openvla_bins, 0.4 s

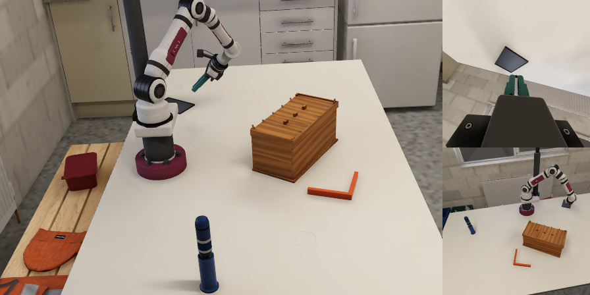R -101 -235 2189, -58 51 64, -17 69 -70, 6. Camera 975, -8 -87 -49

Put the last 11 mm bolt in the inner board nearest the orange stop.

184 128 78 132 162 111 1
